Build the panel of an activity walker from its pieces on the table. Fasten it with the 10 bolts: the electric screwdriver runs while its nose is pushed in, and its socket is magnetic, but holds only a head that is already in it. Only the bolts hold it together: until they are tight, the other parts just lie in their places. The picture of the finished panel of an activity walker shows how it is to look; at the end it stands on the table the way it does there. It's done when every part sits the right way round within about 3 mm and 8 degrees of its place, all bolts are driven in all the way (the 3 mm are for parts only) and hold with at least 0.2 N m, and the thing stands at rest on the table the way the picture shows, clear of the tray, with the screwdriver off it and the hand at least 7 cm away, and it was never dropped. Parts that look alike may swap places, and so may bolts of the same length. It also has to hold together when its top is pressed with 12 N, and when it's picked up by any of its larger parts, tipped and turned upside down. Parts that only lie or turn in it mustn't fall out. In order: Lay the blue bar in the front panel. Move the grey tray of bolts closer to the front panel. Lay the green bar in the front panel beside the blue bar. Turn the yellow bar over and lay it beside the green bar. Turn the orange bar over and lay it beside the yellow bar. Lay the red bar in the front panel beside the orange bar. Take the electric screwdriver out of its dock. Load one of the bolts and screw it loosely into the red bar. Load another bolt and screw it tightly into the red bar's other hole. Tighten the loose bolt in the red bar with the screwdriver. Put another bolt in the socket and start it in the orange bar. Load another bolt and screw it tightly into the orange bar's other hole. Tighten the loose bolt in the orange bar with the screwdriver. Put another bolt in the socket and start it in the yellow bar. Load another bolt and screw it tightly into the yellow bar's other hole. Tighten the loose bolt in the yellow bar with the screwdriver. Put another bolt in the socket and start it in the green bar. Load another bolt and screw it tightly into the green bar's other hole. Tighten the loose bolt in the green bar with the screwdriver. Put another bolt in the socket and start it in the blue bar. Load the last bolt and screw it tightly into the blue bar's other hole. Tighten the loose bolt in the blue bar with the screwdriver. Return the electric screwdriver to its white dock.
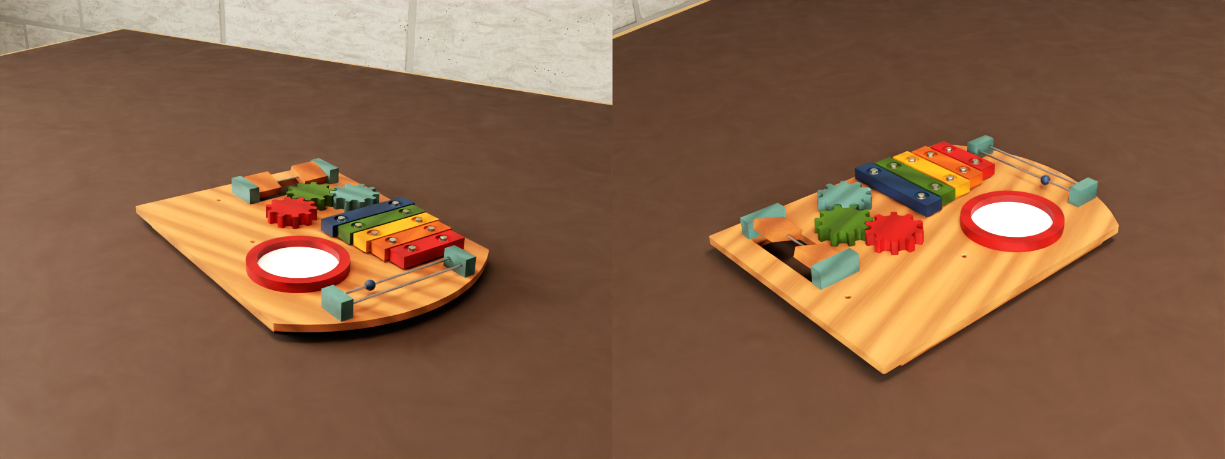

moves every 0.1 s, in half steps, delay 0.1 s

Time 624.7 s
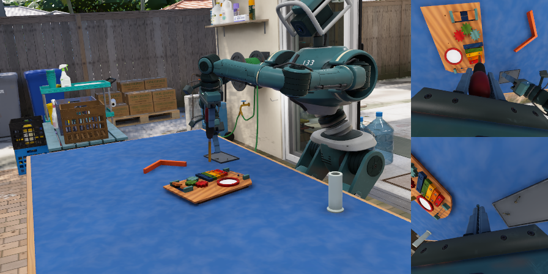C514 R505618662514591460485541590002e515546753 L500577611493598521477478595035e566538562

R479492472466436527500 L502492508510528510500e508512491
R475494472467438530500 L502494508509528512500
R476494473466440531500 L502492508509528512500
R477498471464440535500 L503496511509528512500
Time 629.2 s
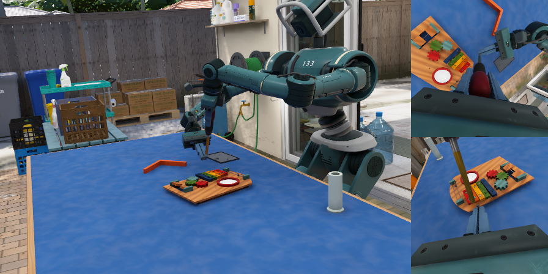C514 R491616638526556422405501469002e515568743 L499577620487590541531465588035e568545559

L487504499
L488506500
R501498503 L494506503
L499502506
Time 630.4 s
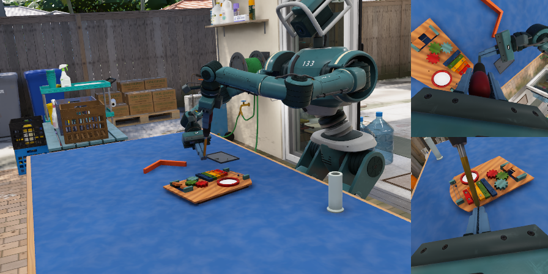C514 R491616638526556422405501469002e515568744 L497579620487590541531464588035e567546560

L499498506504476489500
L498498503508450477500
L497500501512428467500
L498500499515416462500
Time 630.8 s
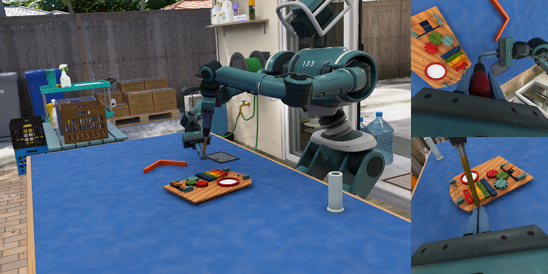C514 R491616638526556422405501469002e515568744 L497579621487590541503459591035e567545561

L498500499516414461500
L498500499515412458500
L500498500515410458500
L500498500514410460500
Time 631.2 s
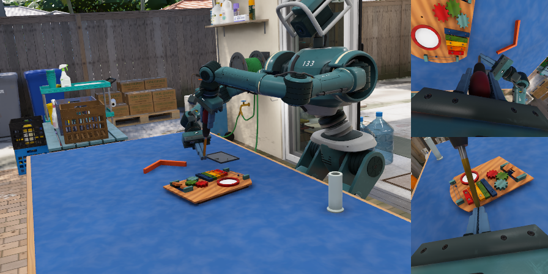C514 R491616638526556422405501469002e515568744 L497579621488590542439460568035e567544561

L501498498513422466500
L499498497507454479500
L498498499502484492500
hold
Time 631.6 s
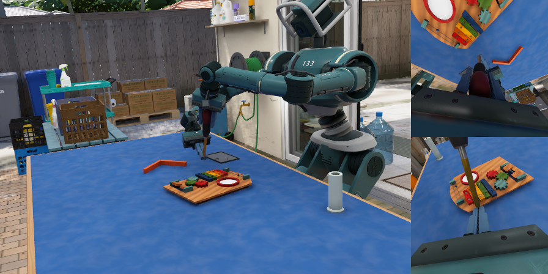C514 R491616638526556422405501469001e515568744 L497579621487590543409472532035e567543560

hold
hold
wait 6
L500498500499498502500
hold
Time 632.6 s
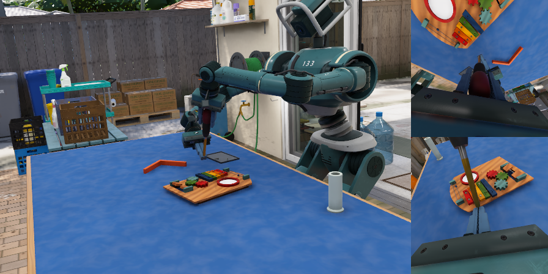C514 R491616638526556421405501469001e515568744 L497579621488590542409473532035e567543560

hold
L500500500500508504500
R502502501500498500515 L500502500497518510500
R500500500500498500511 L499502502497516510500
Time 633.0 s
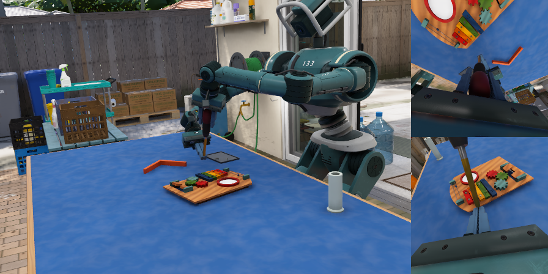C514 R491616638526556421405501469001e515568744 L497579621487590542410472533035e567543560

R500500500500500500500
hold
R500500500
L502484492498502499500
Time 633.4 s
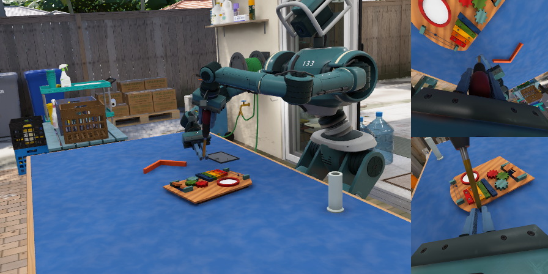C514 R491616638527556422405501468012e515568744 L497579621487590542414469540035e567544560

L503470483494506499500
L495472484478516499500
L486492492460528498500
L478508499450536495500
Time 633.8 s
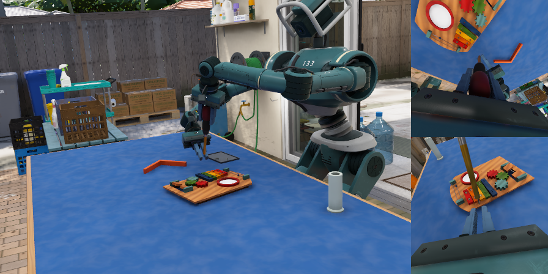C514 R491616638527556422405501468012e515568743 L497576618489593536416472546035e566540562

L475518500449536492500
L483526497460528493500
L492534498477518496500
L497526498489508499500
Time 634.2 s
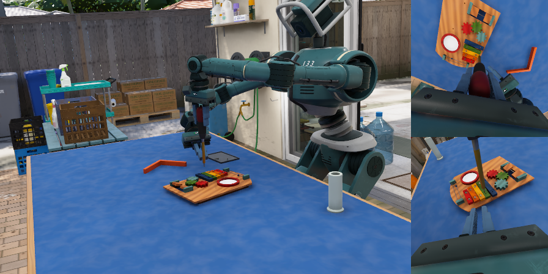C514 R491616638527556422405501468012e515568743 L492579618500600505429496570035e557533578

L498512499
hold
hold
hold
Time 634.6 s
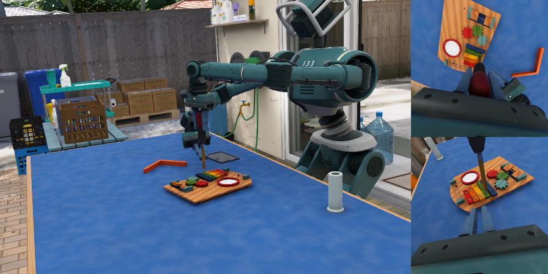C514 R491616638527556422405501468012e515568743 L492583618500600500432500573035e556534580

hold
hold
hold
hold
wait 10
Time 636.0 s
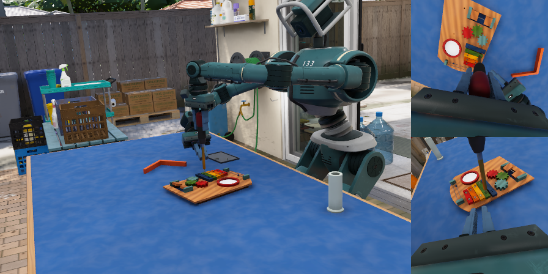C514 R491616638527556422405501468012e515568743 L492583618500600500432500573035e556534580

hold
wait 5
L502498501
L502500501
L502502501
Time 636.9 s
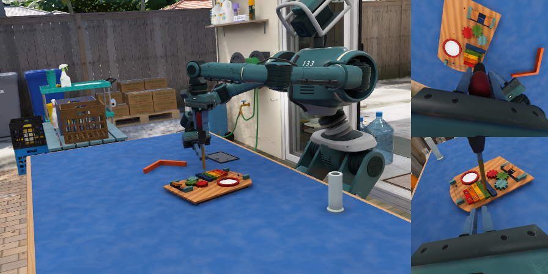C514 R491616638527556422405501468012e515568743 L492583618500600500432500573035e556534580

L502504501
L500504500
L500502500
L500502500
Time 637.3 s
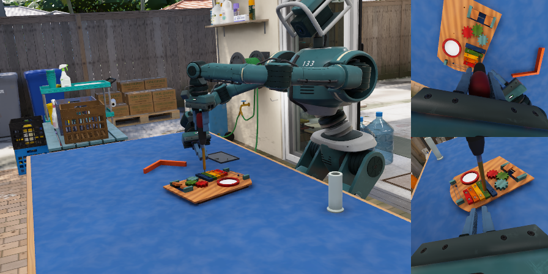C514 R491616638527556422405501468012e515568743 L492584618500600500432500573035e556535580

L502502501
L500504500
L498504499
hold
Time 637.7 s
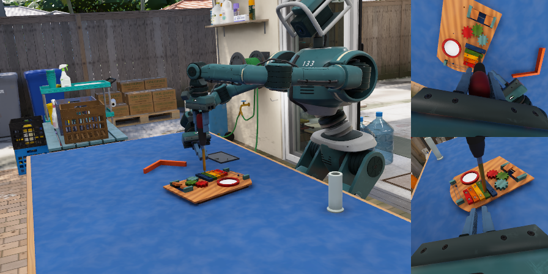C514 R491616638527556422405501468012e515568743 L492584618500600500432500573035e556535580

L500502500
L500502500
L500504500
L500502500
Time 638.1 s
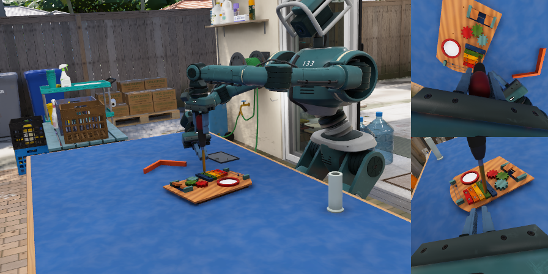C514 R491616638527556422405501468012e515568743 L492585618500600500432500573035e556536580

L500502500
L500502500
L500504500
hold
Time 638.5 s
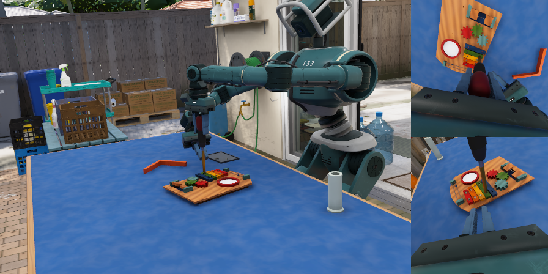C514 R491616638527556422405501468012e515568743 L492586618500600500432500573035e556536580

hold
hold
hold
hold
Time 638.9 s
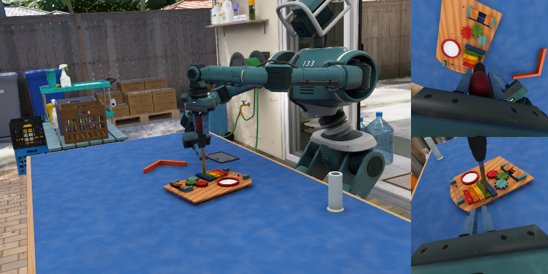C514 R491616638527556422405501468012e515568743 L492586618500600500432500573035e556536580

hold
hold
hold
hold
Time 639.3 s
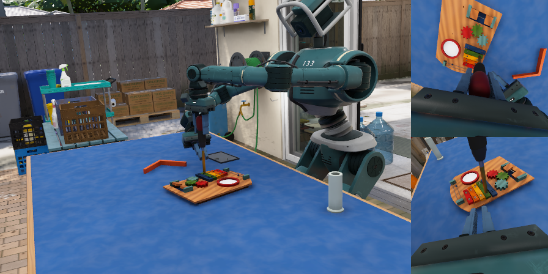C514 R491616638527556422405501468012e515568743 L492586618500600500432500573035e556536580

hold
hold
hold
hold
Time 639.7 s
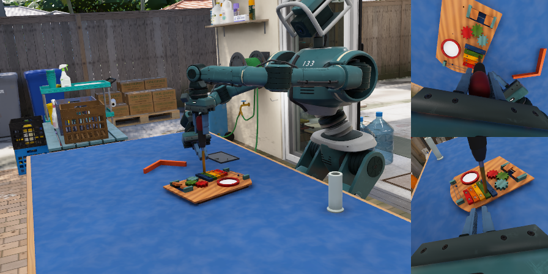C514 R491616638527556422405501468012e515568743 L492586618500600500432500573035e556536580

hold
hold
hold
hold
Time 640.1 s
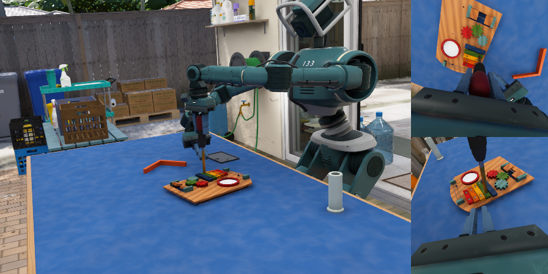C514 R491616638527556422405501468012e515568743 L492586618500600500432500573035e556536580

hold
hold
hold
hold
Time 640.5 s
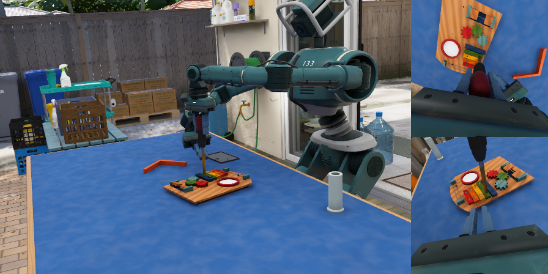C514 R491616638527556422405501468012e515568743 L492586618500600500432500573035e556536580

hold
hold
L501504498
L501502498
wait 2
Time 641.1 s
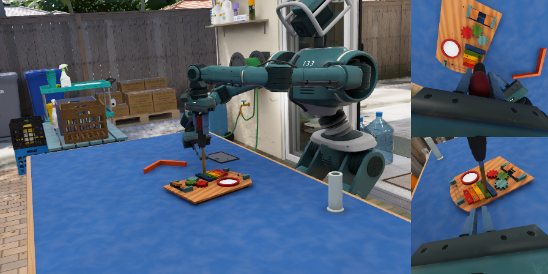C514 R491616638527556422405501468012e515568743 L492586618500600500432500573035e556536580

hold
hold
L500502500
hold
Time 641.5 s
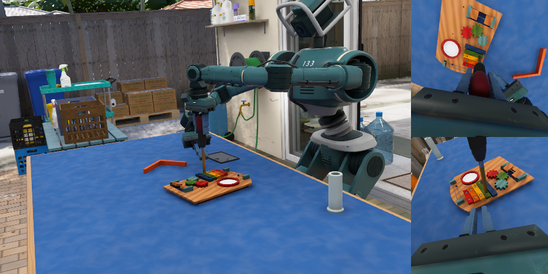C514 R491616638527556422405501468012e515568743 L492586618500600501432500573035e556536580

hold
hold
hold
hold
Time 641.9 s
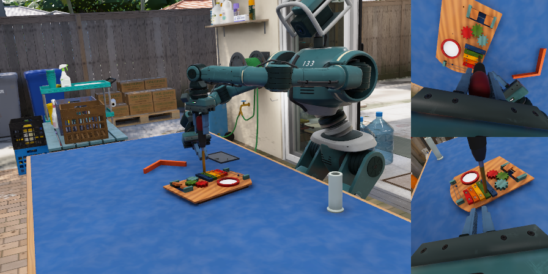C514 R491616638527556422405501468012e515568743 L492586618500600500432500573035e556536580

hold
hold
hold
hold
hold
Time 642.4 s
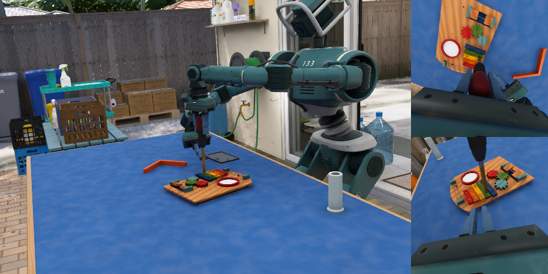C514 R491616638527556422405501468012e515568743 L492586618500600500432500573035e556536580

hold
hold
hold
hold
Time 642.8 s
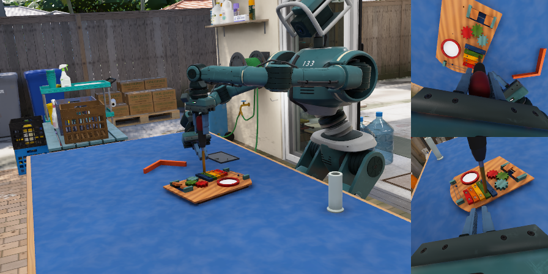C514 R491616638527556422405501468012e515568743 L492586618500600500432500573035e556536580

hold
hold
hold
hold
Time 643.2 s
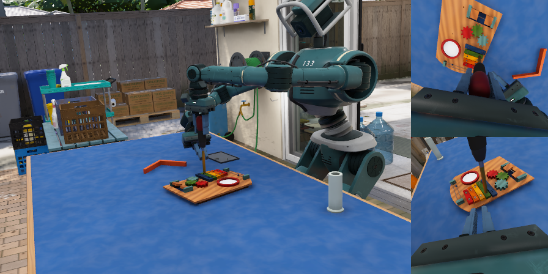C514 R491616638527556422405501468012e515568743 L492586618500600500432500573035e556536580

R501500498500500500503 L500502500
R508500491 L500506500
R517498482502500501495 L500508500
R527496472 L500510500
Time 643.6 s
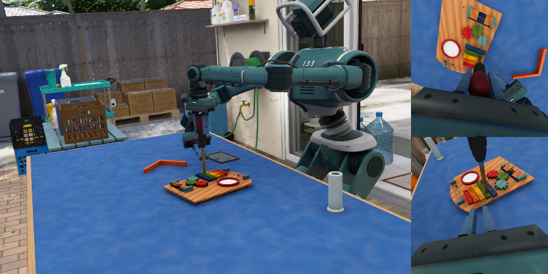C514 R492616638527556422405501468015e515568743 L492586618500600500432500573035e556536580

R533494466
R539498460 L500508500
R536502461502500501500 L500508500
R529514468
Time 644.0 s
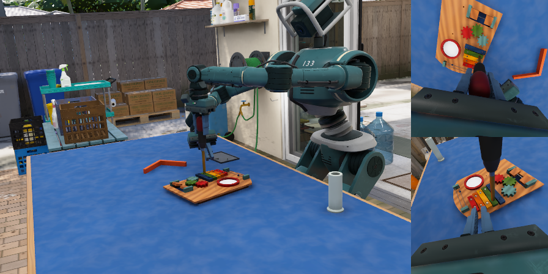C514 R500615630526557422405501468009e513568739 L492587618500600500432500573035e556536580

R521522475502500501503 L500508500
R513530485500500500503
R509526489500500500496 L500508500
R504520493
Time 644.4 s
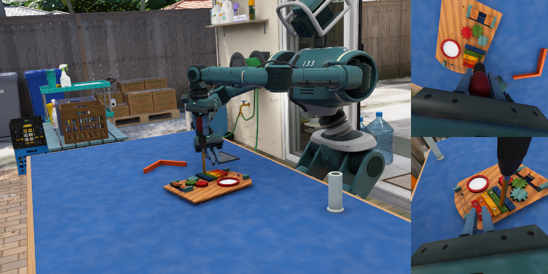C514 R503619625526558423405500468012e513569737 L492587618500600500432500573035e556537580

R500512496
R498508499 L500508500
R500506500
R500508500 L500508500
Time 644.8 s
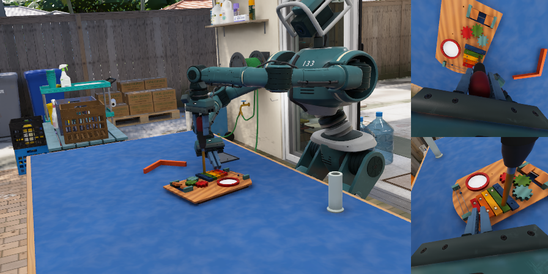C514 R504622624526558423405500468006e513571735 L492587618500600500432500573035e556537580

R500510500
R499510502 L500508500
R499512502
L500508500
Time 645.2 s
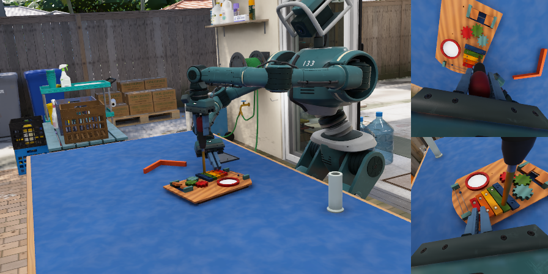C514 R504623624526557422405500468006e513572735 L492587618500600500432500573035e556537580

hold
hold
L498508499
hold
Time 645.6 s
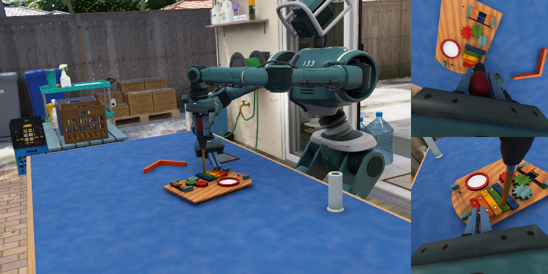C514 R504623624526557422405500468006e513572735 L492587618500600500432500573035e556537580

L498510499
hold
hold
hold
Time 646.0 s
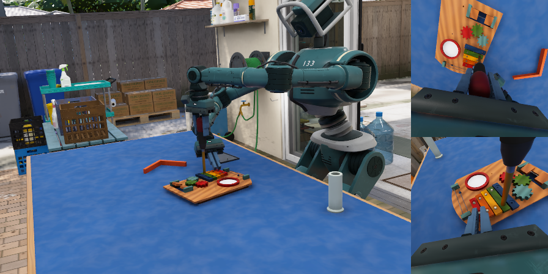C514 R504623624526557422405500468006e513572735 L492588618500600500432500573035e556537580

hold
hold
L500510500
hold
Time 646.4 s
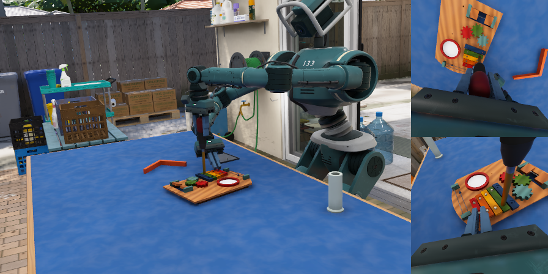C514 R504623624526557422405500468006e513572735 L492588618500600500432500573035e556537580

hold
hold
hold
hold
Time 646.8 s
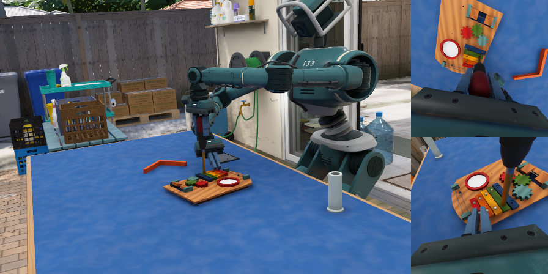C514 R504623624526557422405500468006e513572735 L492588618500600500432500573035e556537580

hold
hold
hold
hold
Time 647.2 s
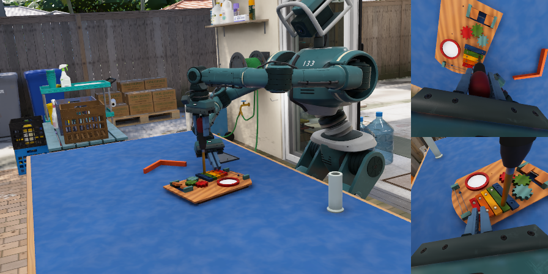C514 R504623624526557422405500468006e513572735 L492588618500600500432500573035e556537580

hold
hold
hold
hold
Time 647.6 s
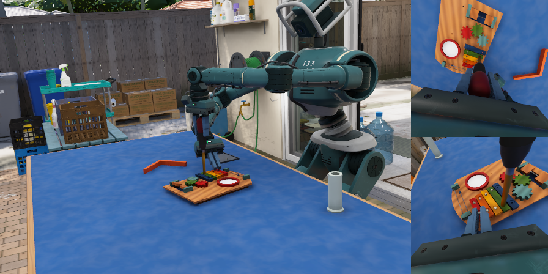C514 R504623624526557422405500468006e513572735 L492588618500600500432500573035e556537580

hold
hold
hold
hold
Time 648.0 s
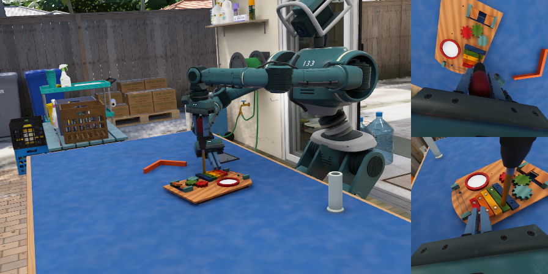C514 R504623624526557422405500468006e513572735 L492588618500600500431500573035e556537580

hold
hold
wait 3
L500496500
L500486500
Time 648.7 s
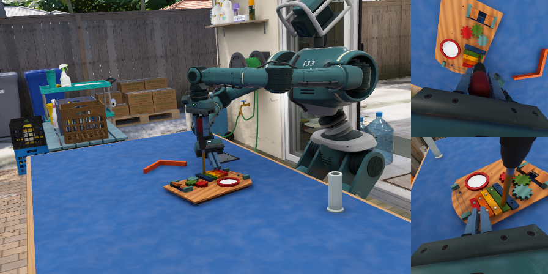C514 R504623624526557422405500468006e513572735 L492588618500600500431500573035e556537580

L501480498
L504472493
L513480477
L523490460
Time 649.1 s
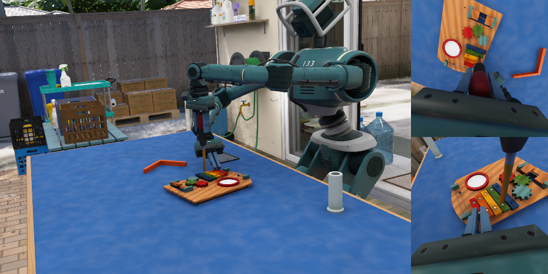C514 R504623624526557422405500468006e513572735 L493584617500600500432500573035e556535579

L528498454
L528504458
L520510472
L510510487
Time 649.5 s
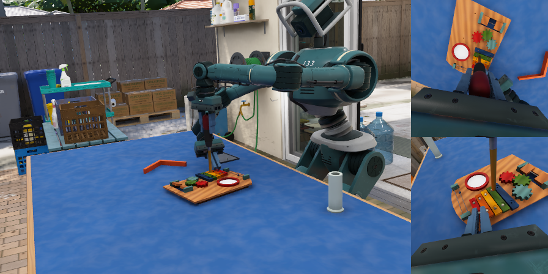C514 R504623624526557422405500468006e513572735 L499584608500600500432500573035e561535570

L502506497
hold
hold
L500500500
hold
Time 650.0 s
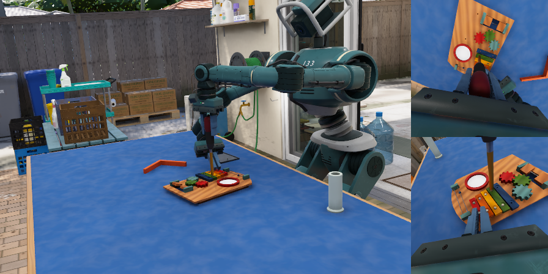C514 R504623624526557422405500468006e513572735 L499585607500600500432500573035e562536568

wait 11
L500500500
L500502500
L500504500
L498504499
L497504498
